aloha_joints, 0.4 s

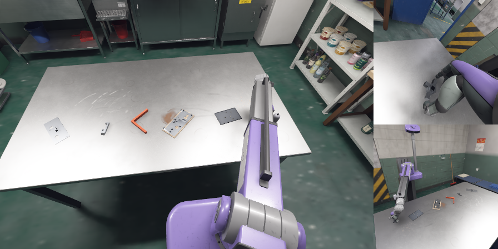R joints 26 76 320 -27 -102 136, 652 -389 25, 0 0 -100, -95 -33 0, 41, tips 15 6 122, 15 89 122, 6 36 87, -9 31 78, -18 32 70. Torso joints 685. Base. Head -6 55. Camera 28 162 894, 57 -6 -82, -10 -99 0
[0.447, 1.318, 0.320, -0.465, -1.779, 2.369, 0.44, 0.015, 0.006, 0.122, 0.015, 0.089, 0.122, 0.006, 0.036, 0.087, -0.009, 0.031, 0.078, -0.018, 0.032, 0.070, 0.685, 0.000, 0.000, 0.000, -0.103, 0.960]

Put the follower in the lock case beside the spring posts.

[0.446, 1.311, 0.321, -0.463, -1.771, 2.373, 0.45, 0.015, 0.005, 0.122, 0.015, 0.089, 0.123, 0.007, 0.036, 0.086, -0.009, 0.031, 0.077, -0.018, 0.032, 0.071, 0.685, 0.000, 0.000, 0.000, -0.103, 0.960]
